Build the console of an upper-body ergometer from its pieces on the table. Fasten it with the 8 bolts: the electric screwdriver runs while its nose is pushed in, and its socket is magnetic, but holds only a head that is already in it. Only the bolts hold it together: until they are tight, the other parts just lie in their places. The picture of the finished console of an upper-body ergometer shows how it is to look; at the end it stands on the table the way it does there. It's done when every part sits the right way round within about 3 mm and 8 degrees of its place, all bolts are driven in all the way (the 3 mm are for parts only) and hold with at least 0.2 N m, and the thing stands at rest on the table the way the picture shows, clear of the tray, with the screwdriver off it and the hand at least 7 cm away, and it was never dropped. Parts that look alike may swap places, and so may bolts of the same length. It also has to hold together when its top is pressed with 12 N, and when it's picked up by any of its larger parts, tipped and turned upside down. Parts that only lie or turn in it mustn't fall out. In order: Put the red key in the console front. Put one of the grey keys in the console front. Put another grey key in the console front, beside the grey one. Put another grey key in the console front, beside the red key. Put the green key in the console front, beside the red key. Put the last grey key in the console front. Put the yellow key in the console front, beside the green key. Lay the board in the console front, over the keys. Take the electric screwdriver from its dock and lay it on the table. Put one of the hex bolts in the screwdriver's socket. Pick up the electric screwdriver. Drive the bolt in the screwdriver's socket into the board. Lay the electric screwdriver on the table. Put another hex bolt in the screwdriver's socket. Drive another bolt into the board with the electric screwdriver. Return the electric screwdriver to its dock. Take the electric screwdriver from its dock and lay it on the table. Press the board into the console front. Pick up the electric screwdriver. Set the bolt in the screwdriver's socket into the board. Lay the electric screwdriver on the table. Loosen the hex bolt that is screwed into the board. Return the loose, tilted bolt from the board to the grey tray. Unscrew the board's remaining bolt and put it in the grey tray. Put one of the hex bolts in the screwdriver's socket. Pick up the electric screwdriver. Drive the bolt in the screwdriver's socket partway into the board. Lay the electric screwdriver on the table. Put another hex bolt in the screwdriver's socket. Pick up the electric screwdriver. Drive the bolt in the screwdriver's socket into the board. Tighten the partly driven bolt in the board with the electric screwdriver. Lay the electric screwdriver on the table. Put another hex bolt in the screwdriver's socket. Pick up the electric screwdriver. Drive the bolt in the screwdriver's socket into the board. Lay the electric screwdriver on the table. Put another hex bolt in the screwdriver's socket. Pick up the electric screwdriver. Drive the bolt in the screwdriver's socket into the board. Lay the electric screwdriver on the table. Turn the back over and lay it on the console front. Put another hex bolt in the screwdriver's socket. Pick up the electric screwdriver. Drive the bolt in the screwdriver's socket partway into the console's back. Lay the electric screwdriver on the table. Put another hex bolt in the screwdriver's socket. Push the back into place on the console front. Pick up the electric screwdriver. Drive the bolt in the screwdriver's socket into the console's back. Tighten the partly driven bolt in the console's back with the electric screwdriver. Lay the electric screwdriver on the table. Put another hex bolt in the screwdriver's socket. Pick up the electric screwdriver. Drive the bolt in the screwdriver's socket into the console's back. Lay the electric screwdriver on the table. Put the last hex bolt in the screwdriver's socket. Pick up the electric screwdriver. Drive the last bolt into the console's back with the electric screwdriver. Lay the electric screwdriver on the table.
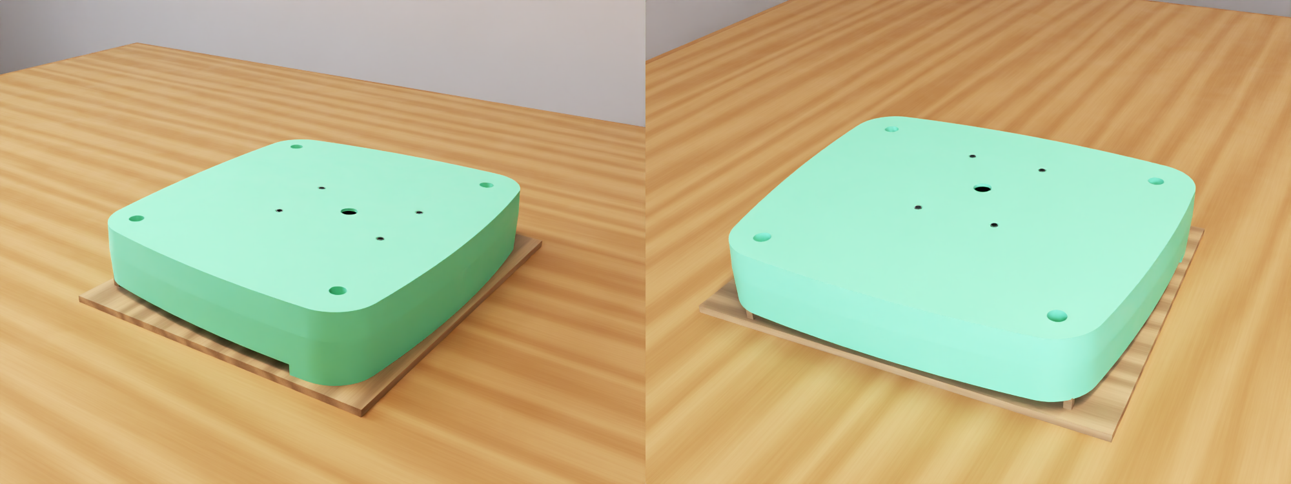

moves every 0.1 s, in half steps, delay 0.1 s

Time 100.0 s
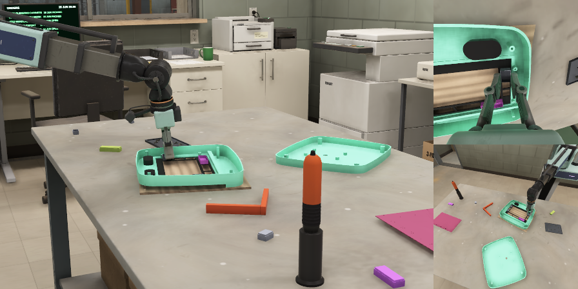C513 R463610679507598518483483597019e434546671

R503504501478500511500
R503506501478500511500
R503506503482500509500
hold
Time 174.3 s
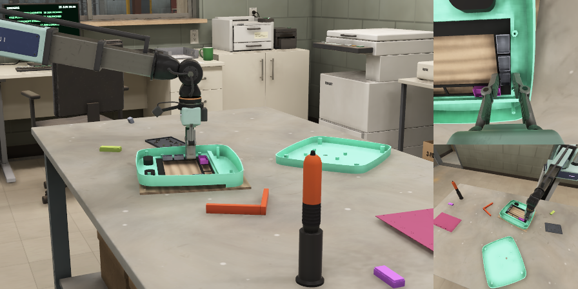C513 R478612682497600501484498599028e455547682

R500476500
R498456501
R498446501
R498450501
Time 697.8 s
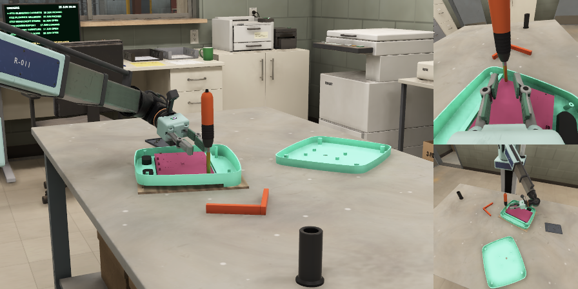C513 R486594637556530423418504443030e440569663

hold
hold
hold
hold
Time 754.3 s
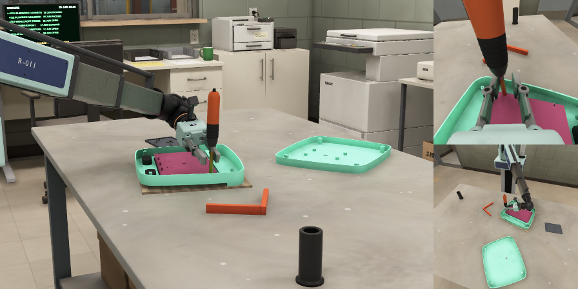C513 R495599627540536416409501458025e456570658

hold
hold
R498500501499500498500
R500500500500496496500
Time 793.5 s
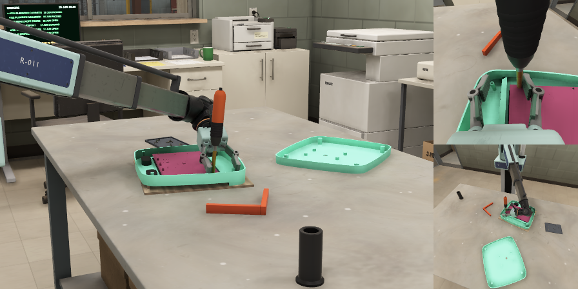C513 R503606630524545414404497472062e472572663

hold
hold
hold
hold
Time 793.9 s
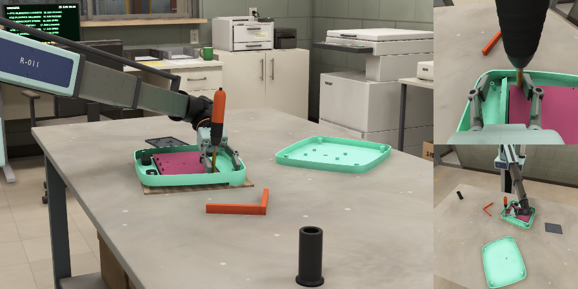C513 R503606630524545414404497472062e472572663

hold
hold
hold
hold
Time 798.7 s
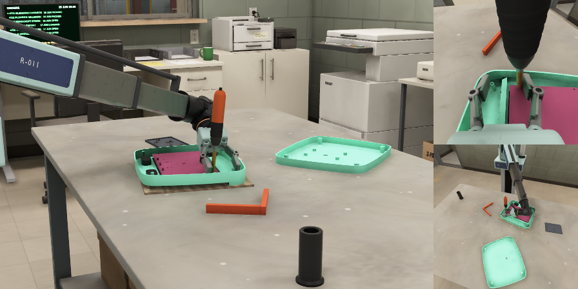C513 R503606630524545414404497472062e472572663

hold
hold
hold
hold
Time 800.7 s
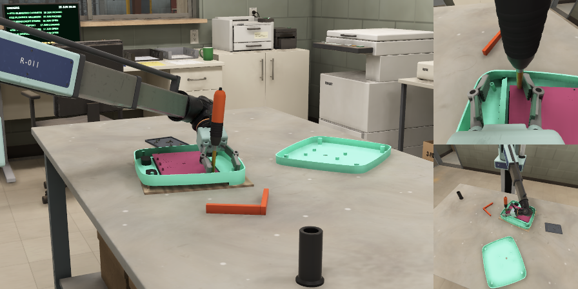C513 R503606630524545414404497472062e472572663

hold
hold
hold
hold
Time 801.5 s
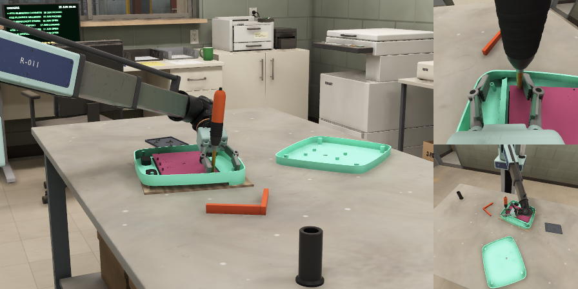C513 R503606630524545414404497472062e472572663

hold
hold
hold
hold
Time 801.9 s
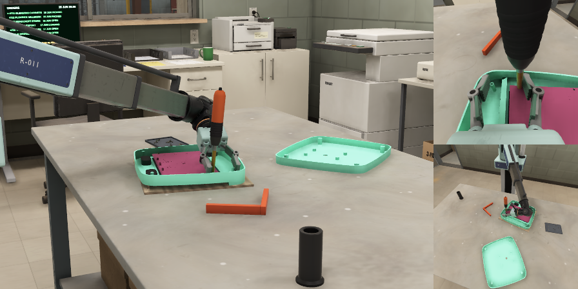C513 R503606630524545414404497472062e472572663

hold
hold
hold
hold
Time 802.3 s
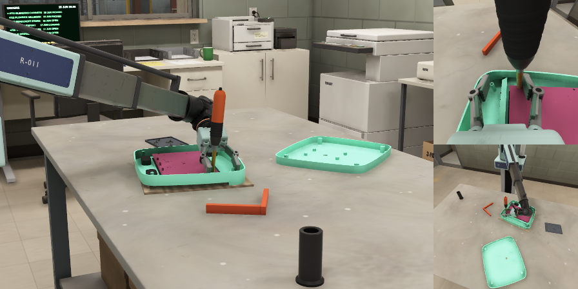C513 R503606630524545414404497472062e472572663

hold
hold
hold
hold
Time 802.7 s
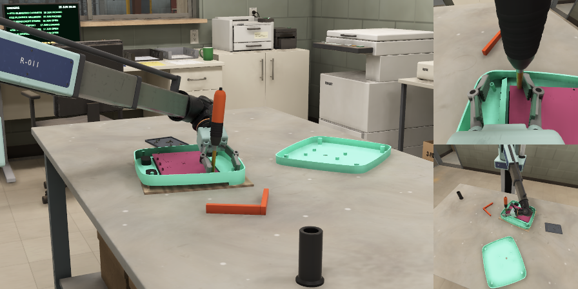C513 R503606630524545414404497472062e472572663

hold
hold
hold
R500498500
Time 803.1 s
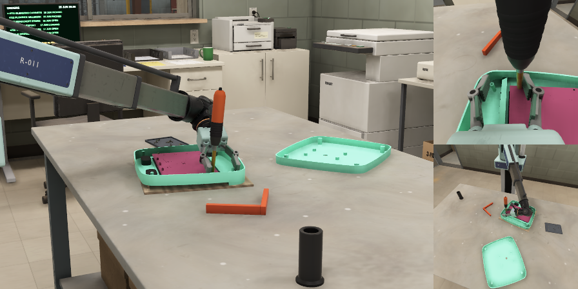C513 R503606630524545414404497472062e472572663

R500498500499502498515
R500498500499502498514
hold
hold
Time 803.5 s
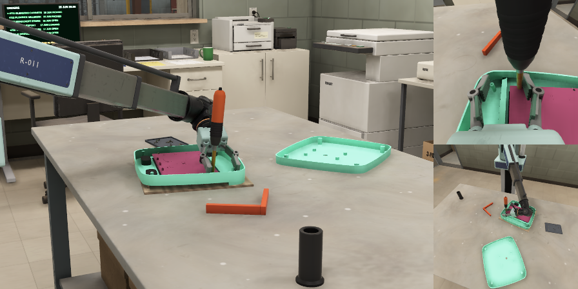C513 R503606630524545414404497472067e472572663

hold
R500494500
R499482503
R497470508
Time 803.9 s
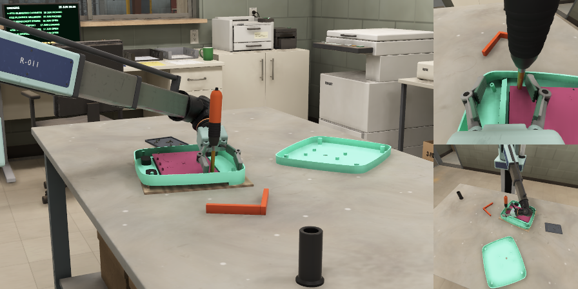C513 R503606630523545414404498473076e472572663

R495464515
R493462526
R489460539
R487462544
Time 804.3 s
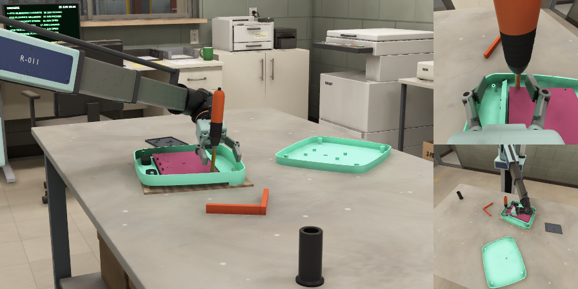C513 R502600632523545414404498473076e472567665

R486466542
R490476530
R496486517
hold
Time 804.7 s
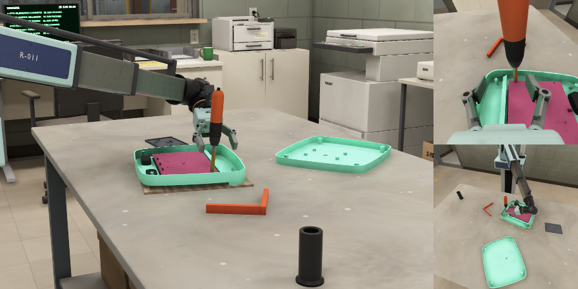C513 R500595638523545414404498473076e470562671

hold
R500500500
hold
hold
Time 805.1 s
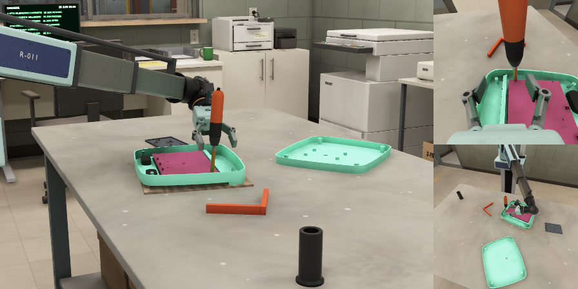C513 R500594640523545414404498473076e470561672

hold
hold
hold
hold
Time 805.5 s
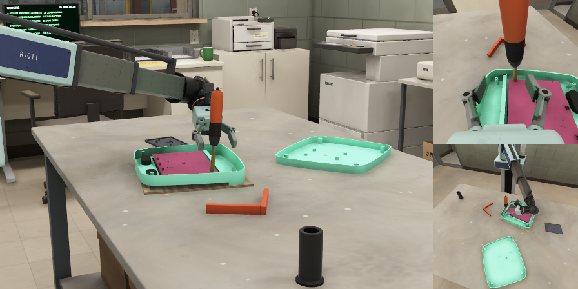C513 R500594640523545414404498473076e470561672

hold
hold
hold
hold
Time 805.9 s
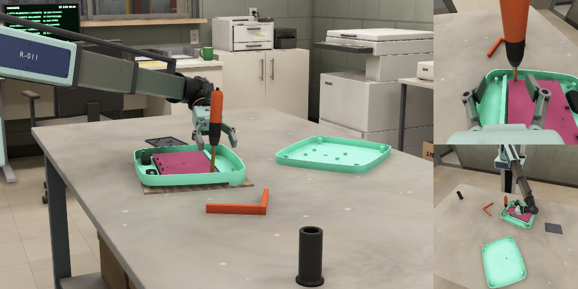C513 R500594640523545414404498473076e470561672

hold
hold
hold
hold
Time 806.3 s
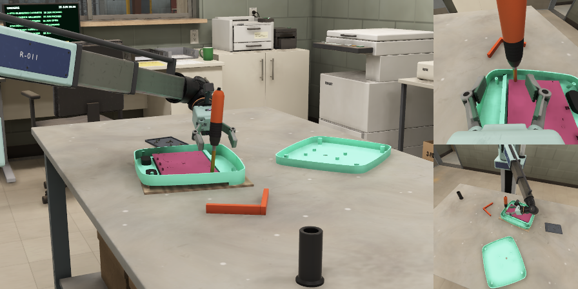C513 R500594640523545414404498473076e470561672

hold
hold
hold
hold
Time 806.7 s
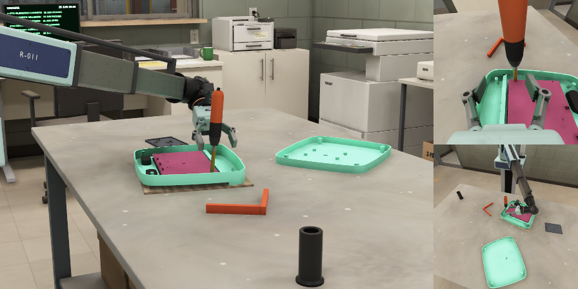C513 R500594640523545414404498473076e470561672

hold
hold
hold
hold
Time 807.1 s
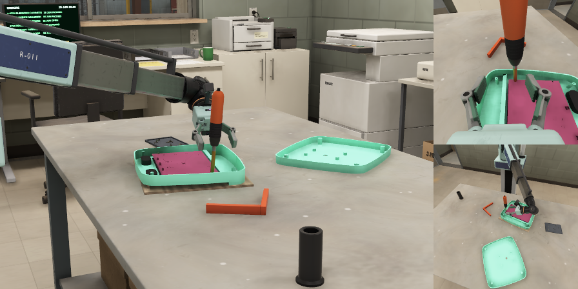C513 R500594640523545414404498473076e470561672

hold
hold
hold
hold
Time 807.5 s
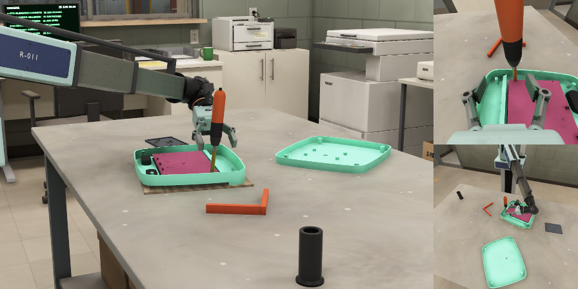C513 R500594640523545414404498473076e470561672

hold
hold
hold
hold
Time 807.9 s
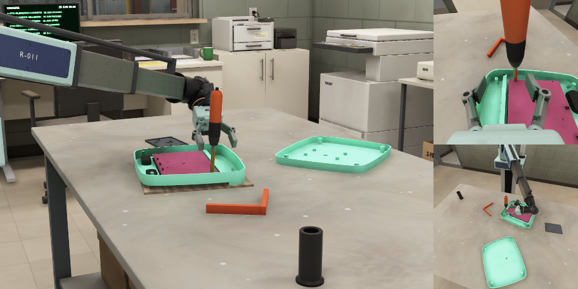C513 R500594640523545414404498473076e470561672

hold
hold
hold
hold
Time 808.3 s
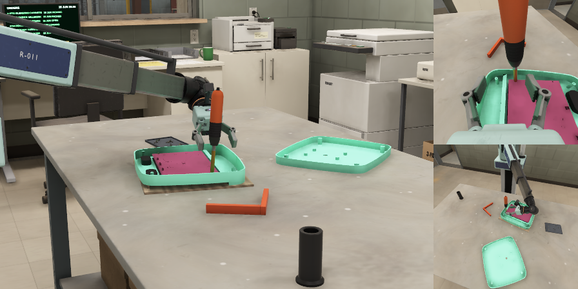C513 R500594640523545414404498473076e470561672

hold
hold
hold
hold
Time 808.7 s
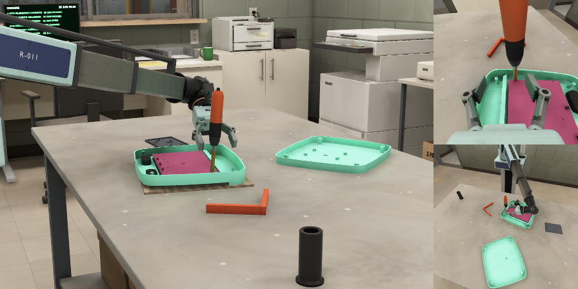C513 R500594640523545414404498473076e470561672

hold
hold
hold
hold
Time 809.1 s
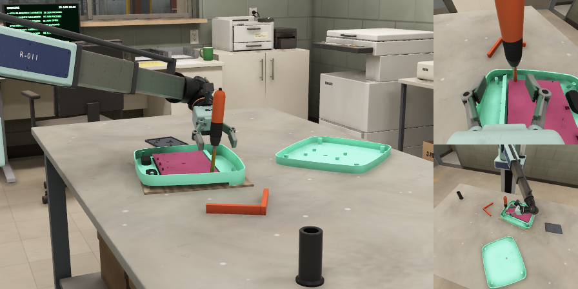C513 R500594640523545414404498473076e470561672

hold
hold
hold
hold
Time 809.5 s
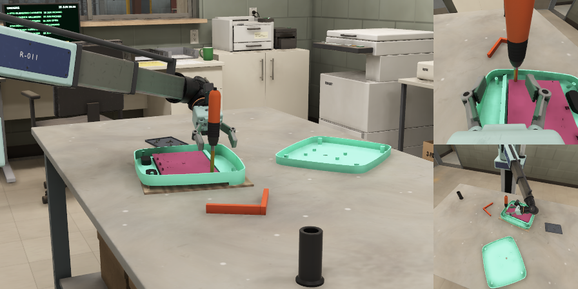C513 R500594640523545414404498473076e470561672

hold
hold
hold
hold
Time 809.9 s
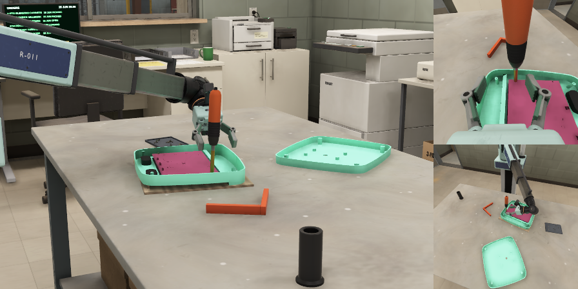C513 R500594640523545414404498473076e470561672

hold
hold
hold
hold
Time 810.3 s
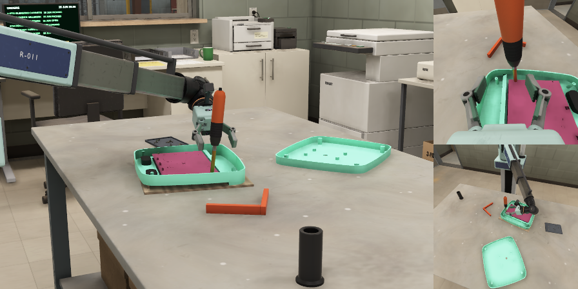C513 R500594640523545414404498473076e470561672

hold
hold
hold
hold
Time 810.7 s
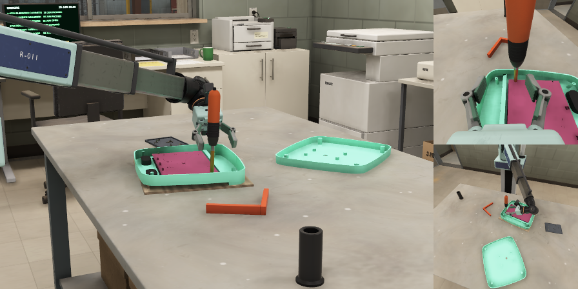C513 R500594640523545414404498473076e470561672

hold
hold
hold
hold
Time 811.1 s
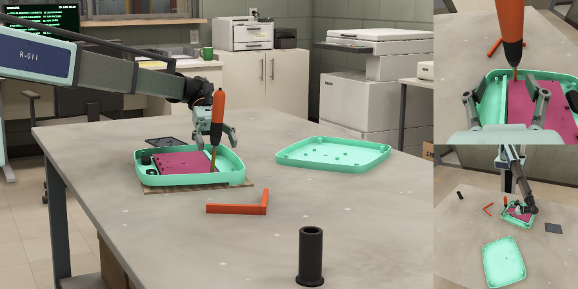C513 R500594640523545414404498473076e470561672

hold
hold
hold
hold
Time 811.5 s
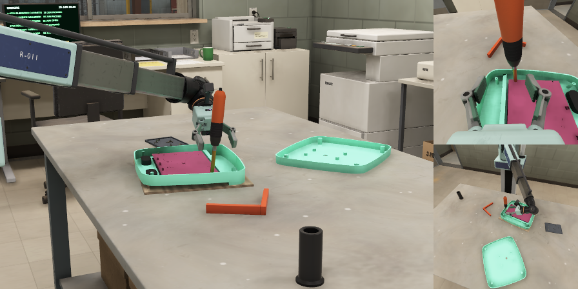C513 R500594640523545414404498473076e470561672

hold
hold
hold
hold
hold
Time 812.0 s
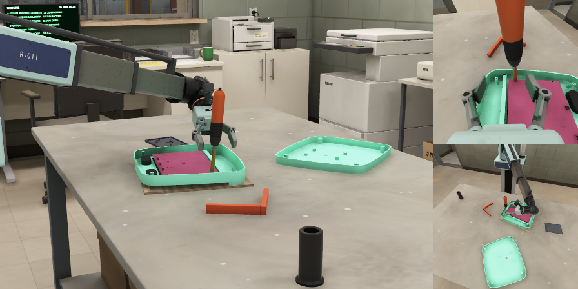C513 R500594640523545414404498473076e470561672

hold
hold
hold
hold
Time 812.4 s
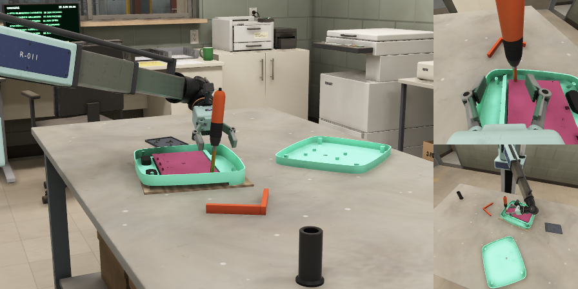C513 R500594640523545414404498473076e470561672

hold
hold
hold
hold
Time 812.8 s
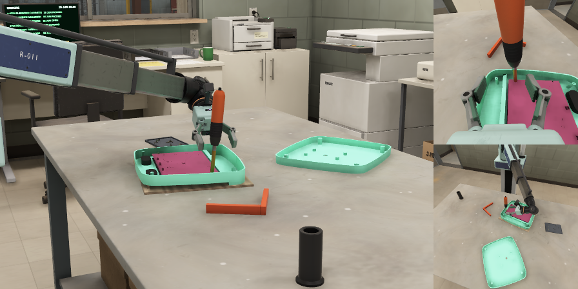C513 R500594640523545414404498473076e470561672

hold
hold
hold
hold
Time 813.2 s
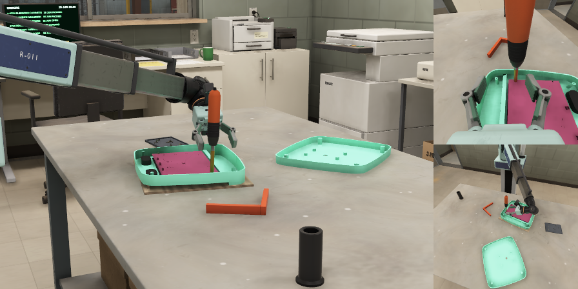C513 R500594640523545414404498473076e470561672

hold
hold
hold
R496498501503496501500
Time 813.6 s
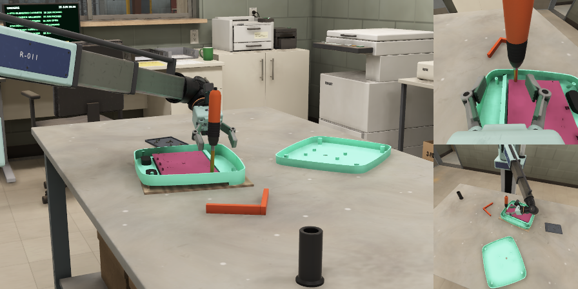C513 R500594640523545414404498473076e470561672

R486492503506490504500
R472482506511480506503
R456474509517468511503
R443466509522458513496
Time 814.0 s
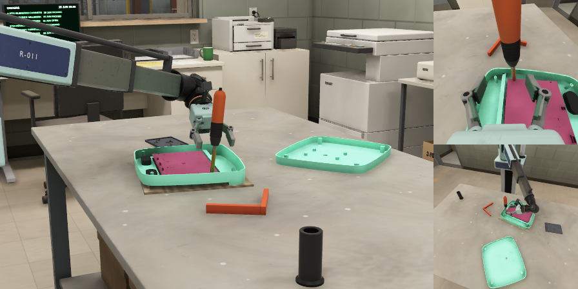C513 R499593640526547415405497469076e466559671

R438464511525454514500
R437462510525454516491
R444460511525456516500
R455450507526462518500
